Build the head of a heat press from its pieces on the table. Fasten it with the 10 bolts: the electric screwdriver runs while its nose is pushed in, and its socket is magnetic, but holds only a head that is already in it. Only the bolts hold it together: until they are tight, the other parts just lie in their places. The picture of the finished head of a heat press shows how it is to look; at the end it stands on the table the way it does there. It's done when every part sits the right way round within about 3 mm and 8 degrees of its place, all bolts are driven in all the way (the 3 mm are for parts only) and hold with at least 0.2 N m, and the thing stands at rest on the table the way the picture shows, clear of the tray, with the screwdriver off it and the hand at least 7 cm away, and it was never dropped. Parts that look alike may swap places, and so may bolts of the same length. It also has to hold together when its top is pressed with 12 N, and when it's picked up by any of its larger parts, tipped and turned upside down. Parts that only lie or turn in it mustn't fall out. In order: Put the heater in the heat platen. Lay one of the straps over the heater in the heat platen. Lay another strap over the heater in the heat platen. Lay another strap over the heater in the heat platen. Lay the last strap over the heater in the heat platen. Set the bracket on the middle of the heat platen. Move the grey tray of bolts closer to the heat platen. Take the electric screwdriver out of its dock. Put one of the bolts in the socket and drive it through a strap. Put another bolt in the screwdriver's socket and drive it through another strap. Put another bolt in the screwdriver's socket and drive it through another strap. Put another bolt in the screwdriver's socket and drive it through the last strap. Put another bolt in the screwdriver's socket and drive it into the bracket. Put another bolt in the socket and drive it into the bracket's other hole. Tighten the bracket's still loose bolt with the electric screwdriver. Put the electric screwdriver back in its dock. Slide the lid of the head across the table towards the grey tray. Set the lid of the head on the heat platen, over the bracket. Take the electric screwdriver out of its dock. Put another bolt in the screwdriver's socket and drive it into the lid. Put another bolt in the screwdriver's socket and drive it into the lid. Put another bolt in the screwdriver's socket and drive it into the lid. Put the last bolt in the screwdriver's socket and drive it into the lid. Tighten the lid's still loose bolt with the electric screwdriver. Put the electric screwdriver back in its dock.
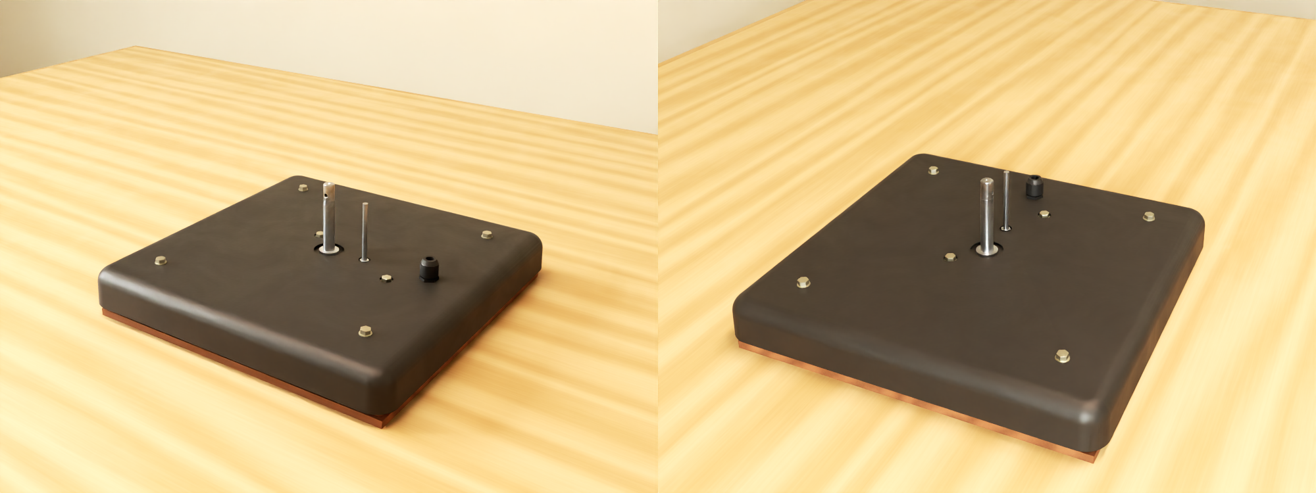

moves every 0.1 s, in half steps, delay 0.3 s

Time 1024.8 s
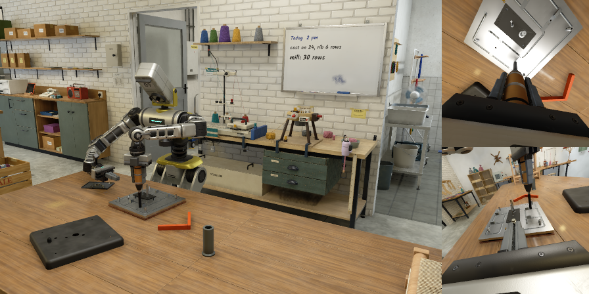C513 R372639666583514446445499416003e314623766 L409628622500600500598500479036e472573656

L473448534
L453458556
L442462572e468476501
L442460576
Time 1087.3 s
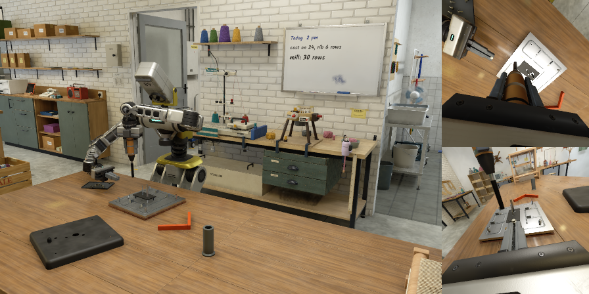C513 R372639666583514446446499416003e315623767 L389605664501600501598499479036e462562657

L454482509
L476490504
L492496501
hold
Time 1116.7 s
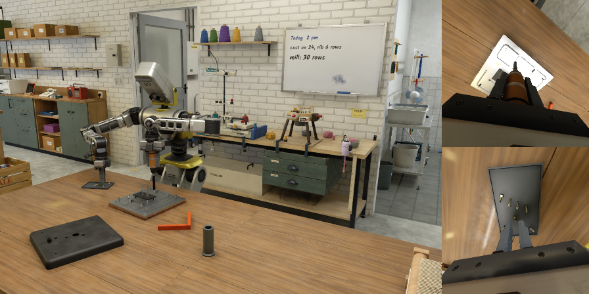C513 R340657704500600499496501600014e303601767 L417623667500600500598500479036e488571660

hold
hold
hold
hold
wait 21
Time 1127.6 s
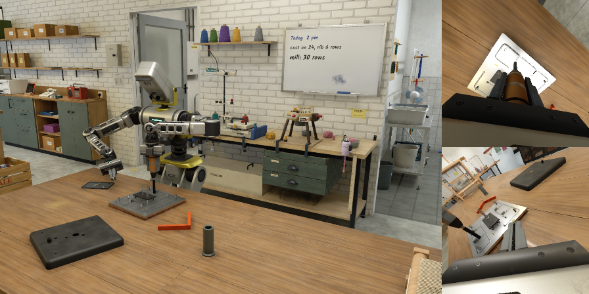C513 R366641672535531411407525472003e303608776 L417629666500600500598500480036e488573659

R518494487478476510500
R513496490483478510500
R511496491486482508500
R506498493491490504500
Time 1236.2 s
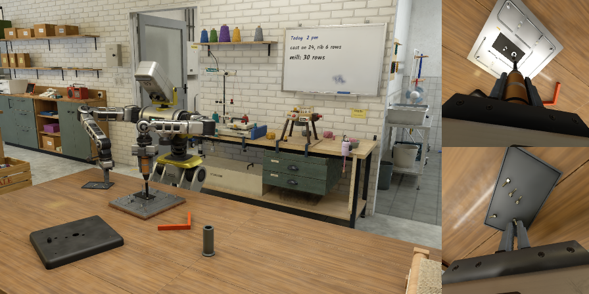C513 R344661709500600499449501586009e303572759 L414620637500600500598500479035e482572658

L432452550
L432452550
L433452552e436466504
L430450550
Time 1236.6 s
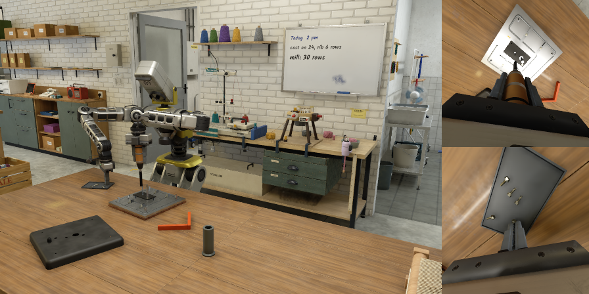C513 R344663710500600499449501586002e303573759 L404609645501600500598499479035e474566657

L430450550
L434454549
L435458546
L445466538e447468523
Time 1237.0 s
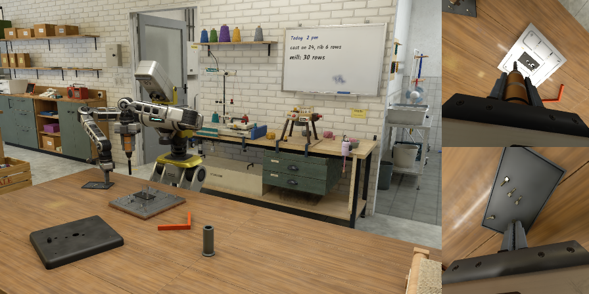C513 R344662710500600499449501586003e303573759 L389598656501600500598499479035e459559657

L459474527e467464524
L479484516
hold
hold
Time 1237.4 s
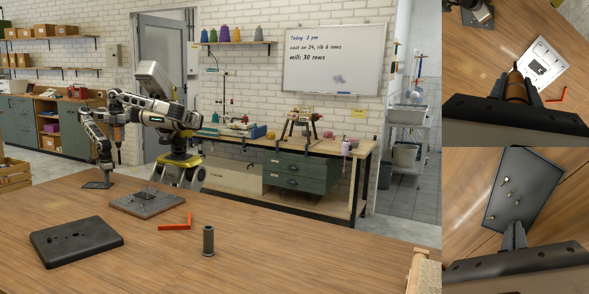C513 R344663710500600499449501586003e303573759 L375589666501600500598499479035e444553662

hold
hold
hold
hold
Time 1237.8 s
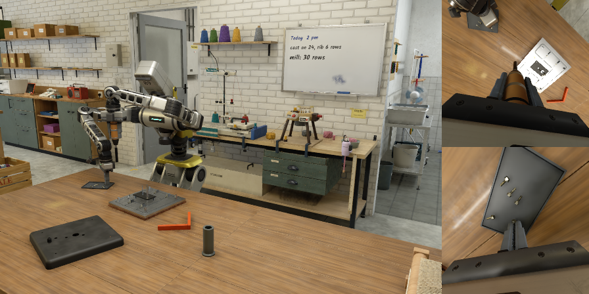C513 R344663710500600499449501586003e303573759 L372588668501600500598499479035e442550664

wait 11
R500498500
R498482501
R498464501
R502450495495494502500
R507446486488488503500
R509464476482484504500
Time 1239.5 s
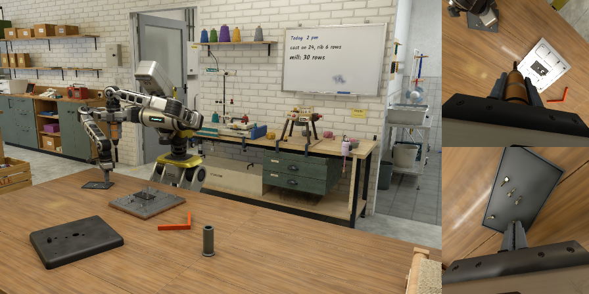C513 R344661710500600499449501586003e303572759 L372588668501600500598500479035e442550664

R512486473476480504500
R514496472474476505500
R514496472474476505500
R516496471474476505500
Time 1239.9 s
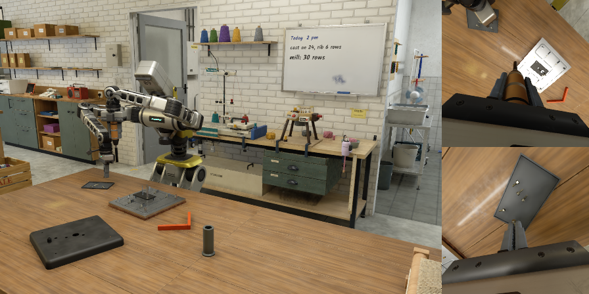C513 R345651707498600490442507581003e302567762 L372588668500600500598500479035e442550664

R516496473474476505500
R516496473471478504500e498506505
R516494471471478504500
R517492470474476505500
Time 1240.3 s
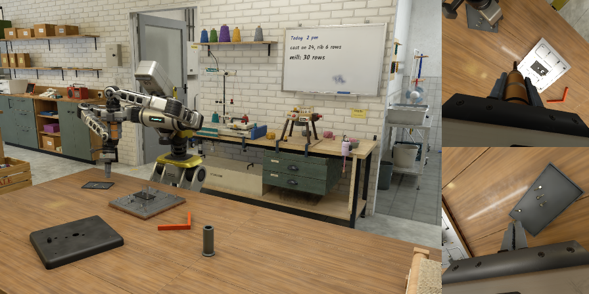C513 R348650700498595470428519567003e302568763 L372588668501600500598500479035e442550664

R516492471474476505500
R516492473474476505500
R516492473474478505500
R516492473472478506500
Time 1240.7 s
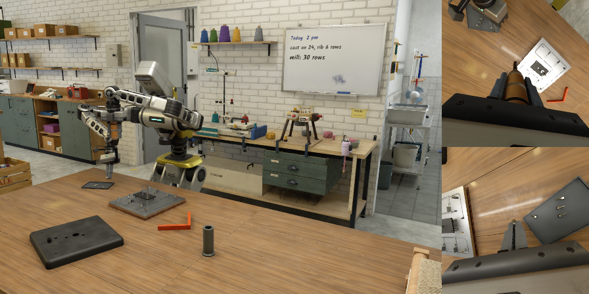C513 R352649694502587451417528548003e301570763 L372588668500600500598500479035e442550664

R516492473472476506500
R517492475473476503500
R519490474473478503500
R519490474474478505500
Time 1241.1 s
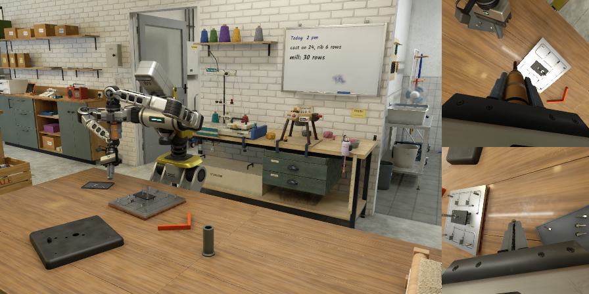C513 R356647688508576435409532526003e300575765 L372588668500600500598500479035e442550664

R518492472472476506500
R516490473472476506500
R517490475474478505500
R520490476473476503500
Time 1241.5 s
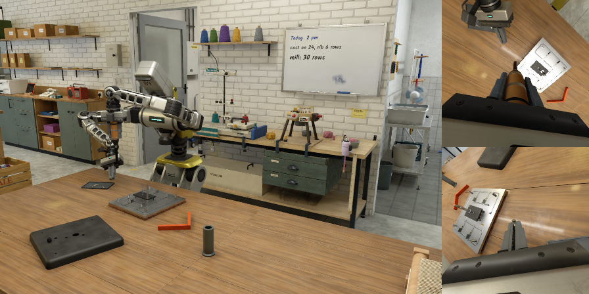C513 R359645683517563425405532505003e300581767 L372588668500600500598500479035e442550664

R520492476473476503500
R516492477474478505500
R517490479472478506500
R517490479472476506500
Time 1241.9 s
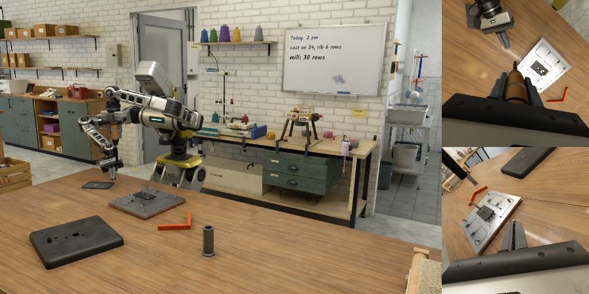C513 R364643676531546417406525479003e300590769 L372588668500600500598500479035e442550664

R519490478474476505500 L500500500
R520490480474476505500 L499510498e504498498
R519492483474478505500 L497524499
R513496485477482503500 L498532501
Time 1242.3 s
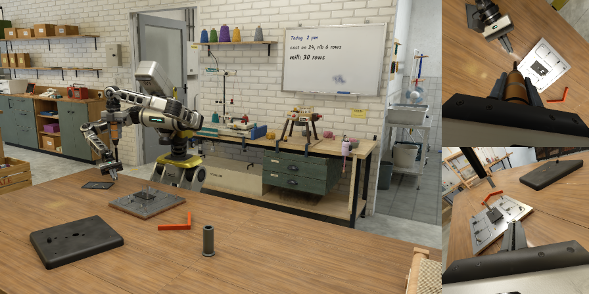C513 R368641671545530416411515458003e302601772 L372588668500600500598500479035e442550664

R512496488483488501500 L501538502
R508496494492494501500 L500534500
L498526501
L498514501
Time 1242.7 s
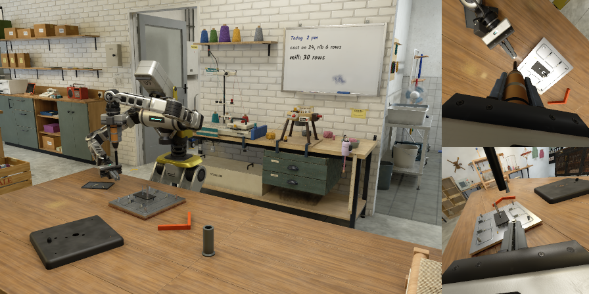C513 R372639667558517420419502442003e309616775 L372593667501600500598499479035e442552663

hold
hold
hold
hold
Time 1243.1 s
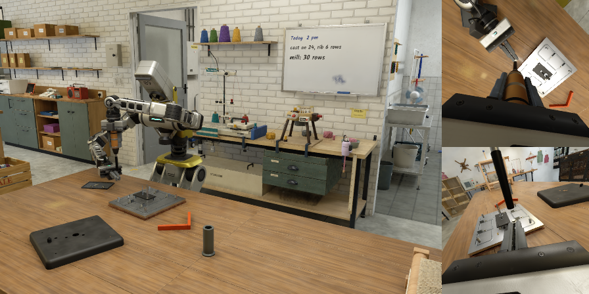C513 R373639666560514421420499440003e310618775 L372599668501600500598499479035e442555662

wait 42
L500506500
L503516501
L503524501
L500522500
L500516500
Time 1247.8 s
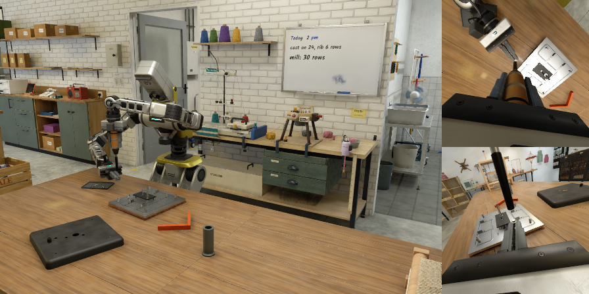C513 R373639666560514421420499440003e310618775 L372600668500600500598500479035e442555662

L502508499
R500498500 L502504499
L500504500
L500504500
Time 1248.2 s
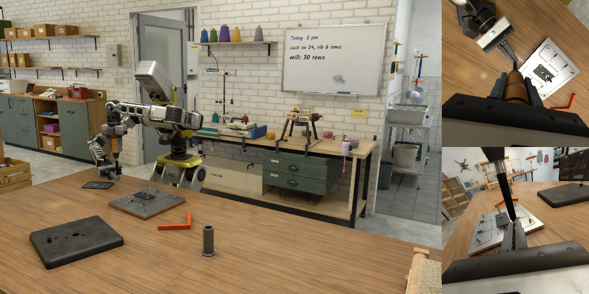C513 R373639666560514421420500440003e310618775 L372605668501600500598499479035e443558661

L500506500
L500508500
R500498500 L500508500
R500496500497500499500
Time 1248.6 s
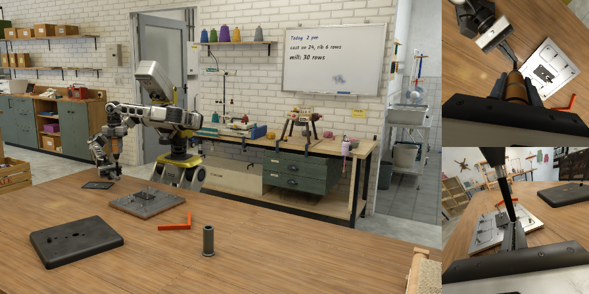C513 R373639666560515421420500440003e310618775 L372606667501600500598500479035e443558661

hold
hold
hold
hold
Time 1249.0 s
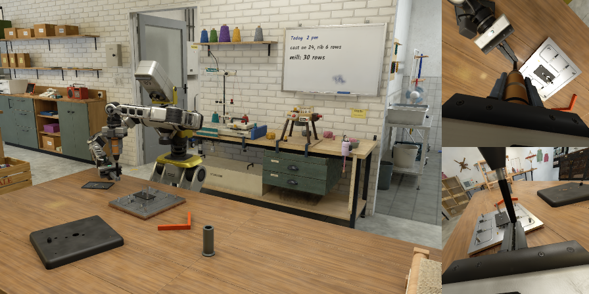C513 R372640666560515421420499440003e310618775 L372607667500600500598500479035e443559660

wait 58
R500498500499500498514
R500498500499500498511 L500502500
L500496500
L500490500
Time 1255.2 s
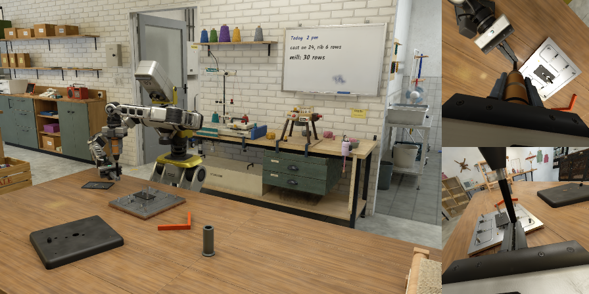C513 R372639666560514421420499440004e310618775 L372607667500600500598500479035e443559660

L500490500
hold
L501494502
L501482502
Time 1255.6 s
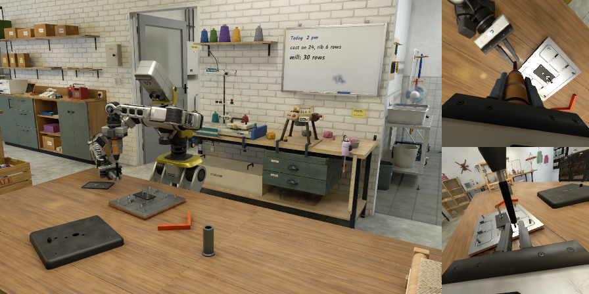C513 R372639666560514421420500440014e311619775 L372606667501600500598499479035e443559660

L503470501e502480505
R490498513 L520478496
R479494527 L543494488
R470492531505506491500 L561512480
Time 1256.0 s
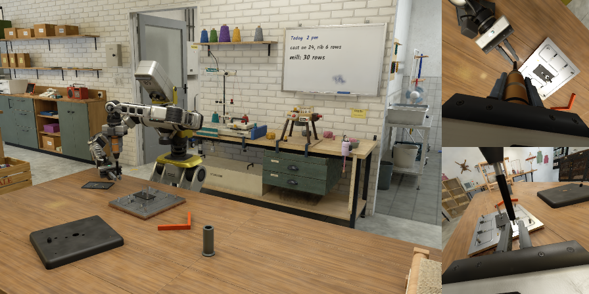C513 R372639666560514421420500440014e311619775 L372604667500600500598500479035e443558661

R468492527510512483500 L572528475
R472492515511516475500 L578536474
R477494503514516472500 L579536476e582520492
R479494498514518472500 L572536479
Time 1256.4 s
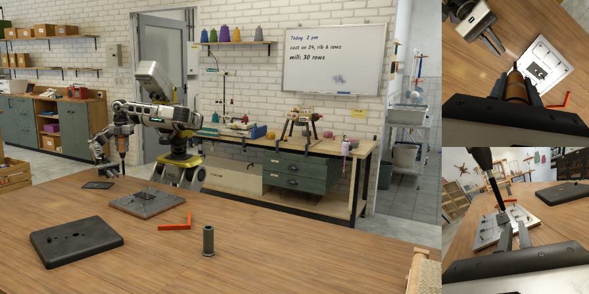C513 R367638672558513419418505442014e309618781 L382604664500600500598500479035e452557659

R481494497514518472500 L563534483
R481498497516518471500 L539532489
R479496496514520472500 L516528497
R479496498514520472500 L503518501
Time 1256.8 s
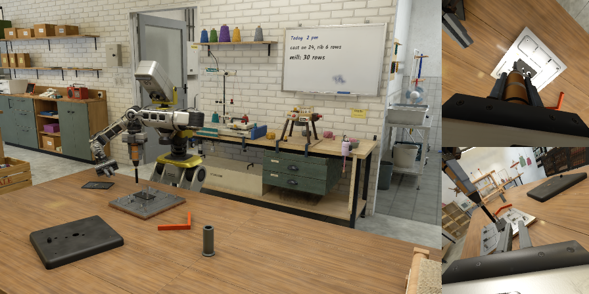C513 R362636673549511413415528455014e309619786 L399613659500600500598500479035e469563657

R479496498514518472500 L500506500
R479496498514518472500
R482496499514518472500
R482496499514518472500
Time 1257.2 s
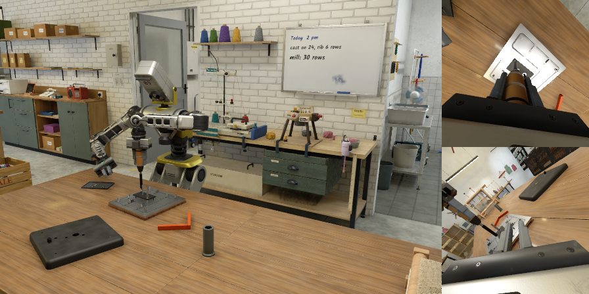C513 R358636672538511408418551472014e309619788 L403618658500600500598500479035e475566657

R480496500514518472500
R481498502514518472500
R482498504514520472500
R480498504514520472500
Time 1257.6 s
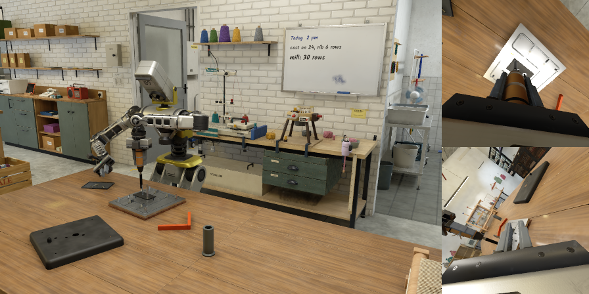C513 R353635672528514405429570489014e309619789 L403619658501600500598500479035e474566657

R481498506514520472500
R484498507512520473500
R484498507512520473500
R484498507512520473500
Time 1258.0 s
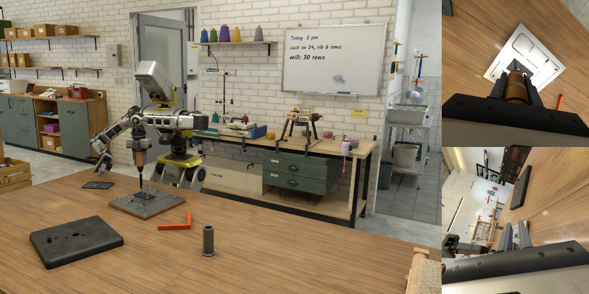C513 R350634672519518404444583505014e309619791 L403618658500600500598500479035e474566657

R484498507512520473500
R484500507512520473500
R484498507512520473500
R484500509514520472500
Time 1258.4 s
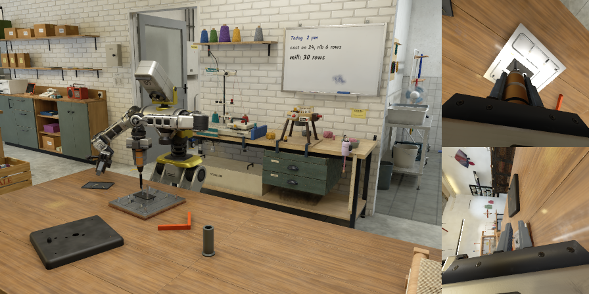C513 R345634674507526404467592522014e310620792 L403618658500600500598500479035e474566657

R484498509512520473500
R484498509512520473500
R484500509512520473500
R485498511512522473500
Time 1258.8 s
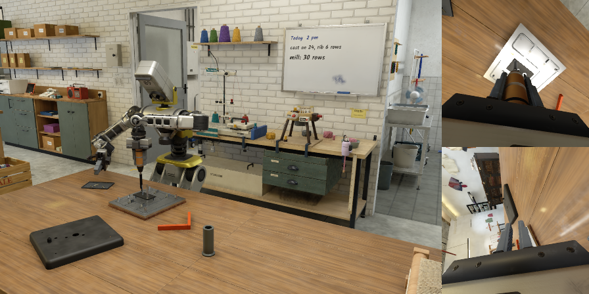C513 R342634676500534406489594533014e310621792 L403618658500600500598500479035e474566657

R486498513512522473500
R485498515513522475500
R486500517513522475500
R487498519513524475500
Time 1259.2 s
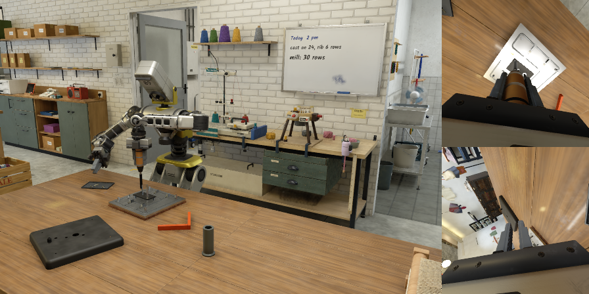C513 R338633678492544411518589542014e310621791 L403618658501600500598500479035e474566657

R486500522514524476500
R486498524514524476500
R489498525514526476500
R491500524514526478500
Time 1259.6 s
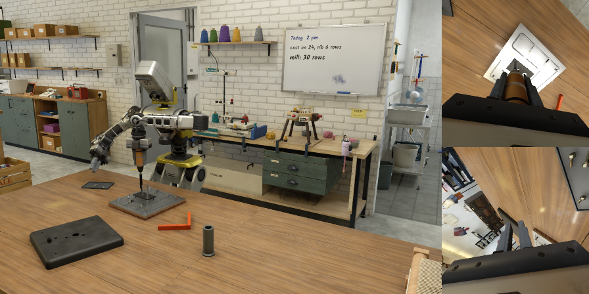C513 R335633682487555417543578545014e311622790 L403618658501600500598500479035e474566657

R488500523514526478500
R488500523514524476500
R491500524514524476500
R492498526513526479500
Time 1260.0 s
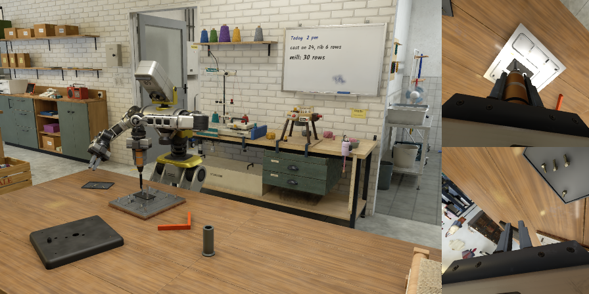C513 R332633688482566427564564542014e311622788 L403618658501600500598500479035e474566657

R490498526513526479500
R488500527514526478500
R488500527514526478500
R491498528515526480500
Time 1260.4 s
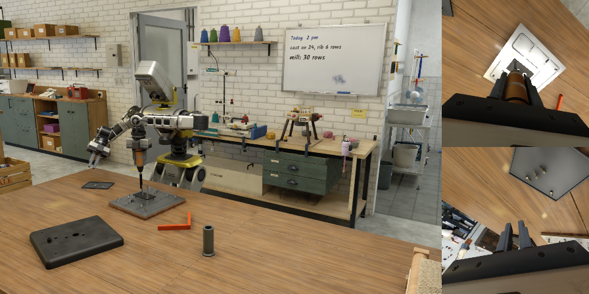C513 R330633693482576437582547533014e311622786 L403618658500600500598500479035e474566657

R492498532518526481500
R491498535519528483500e488484492
R492500536518528486500e476466500
R490500537518528486500e471458504
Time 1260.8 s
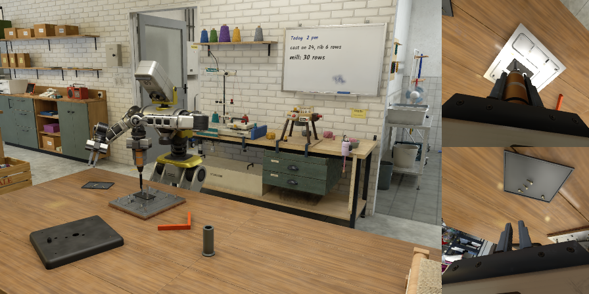C513 R328633699484584448592531522014e311622784 L403618658501600500598500479035e474566657

R490498537520528485500e473458503
R493496538520528487500e476458504
R493496538520528487500e477456508
R493496538520528485500e479456512
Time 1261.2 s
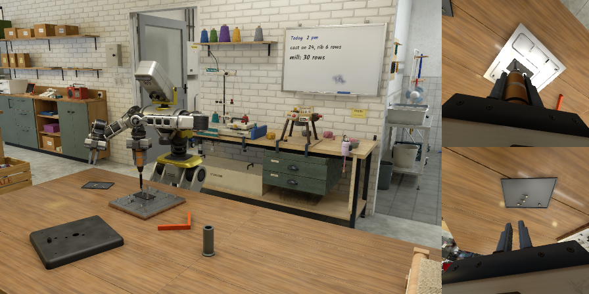C513 R326633708485593466599516502014e307616784 L403619658501600500598500479035e474566657

R493496538520528485500e482458513
R493496538520528485500e482458514
R495496539518526487500e484458518
R498496534517522488500e489464516
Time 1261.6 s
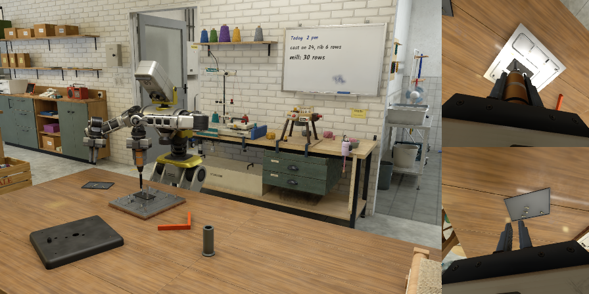C513 R325632715490598481599507484014e302606786 L403618658500600500598500479035e474566657

R498496525513518490500e492472512
R498498514507510495500
hold
hold
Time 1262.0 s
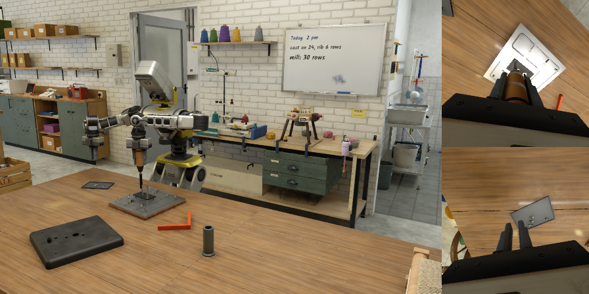C513 R323631723498600496594501466014e299598789 L403618658500600500598500479035e474566657

R500500500500500500500
hold
hold
hold
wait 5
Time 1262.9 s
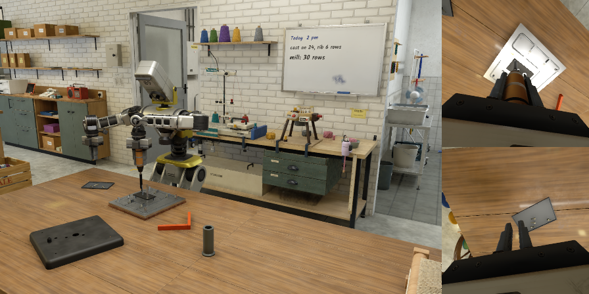C513 R323631725500600499592500461014e298596790 L403618658500600500598500479035e474566657

hold
hold
hold
hold
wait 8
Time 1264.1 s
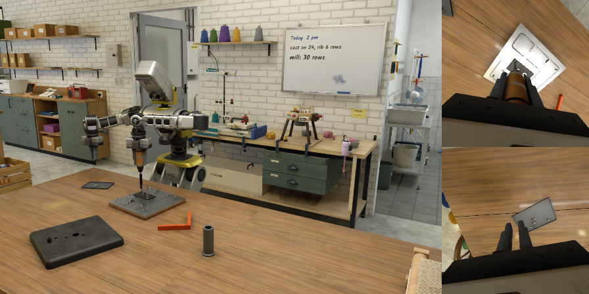C513 R323631725500600499592500461014e298596790 L403618658501600500598500479035e474566657

hold
hold
hold
hold
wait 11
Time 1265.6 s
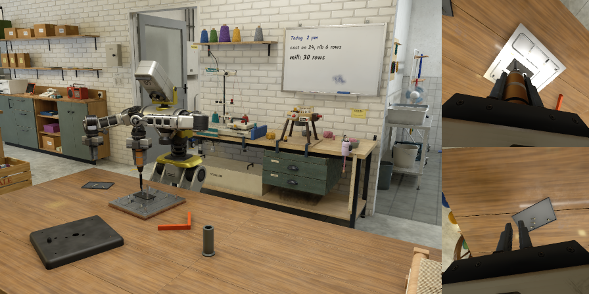C513 R323631725500600499592500461014e298596790 L403618658501600500598500479035e474566657

hold
hold
hold
hold
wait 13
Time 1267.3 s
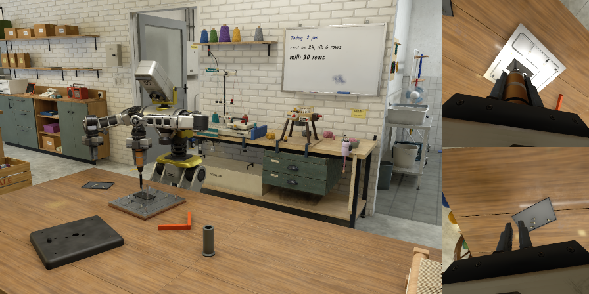C513 R323631725500600499592500461014e298596790 L403618658501600500598500479035e474566657

hold
hold
hold
hold
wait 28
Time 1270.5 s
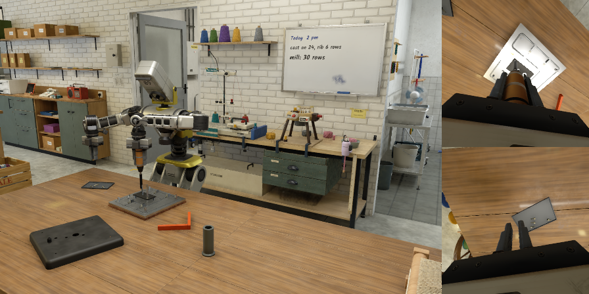C513 R323631725500600499592500461014e298596790 L403618658501600500598500479035e474566657

hold
hold
hold
hold
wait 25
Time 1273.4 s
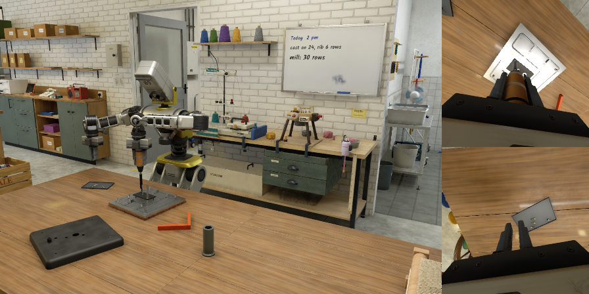C513 R323631725500600499592500461014e298596790 L403618658501600500598500479035e474566657

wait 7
L498500501
L498502501
L500504500
L500504500
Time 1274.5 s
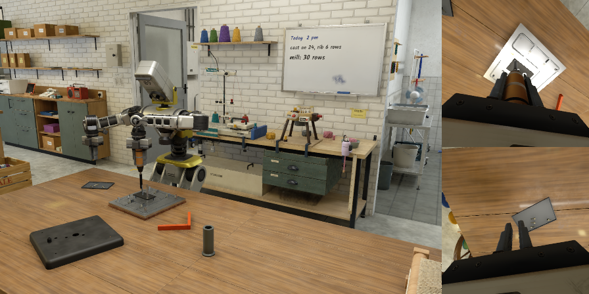C513 R323631725500600499592500461014e298596790 L403618658500600500598500479035e474566657

L500504500
L499502498
hold
hold
